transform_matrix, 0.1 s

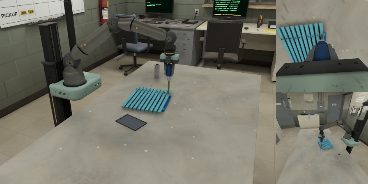R 671 170 171, 1 1 -100, 99 12 1, 33. Base. Camera 1155 -1228 725, -41 81 -42, 90 44 -2
matrix: -0.120 0.993 0.006 0.671 0.993 0.120 0.008 0.170 0.007 0.007 -1.000 0.171; gripper: 0.033
base: 0.000 0.000 0.000

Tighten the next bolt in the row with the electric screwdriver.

matrix: -0.120 0.993 -0.003 0.670 0.993 0.120 0.004 0.171 0.004 -0.003 -1.000 0.183; gripper: 0.023
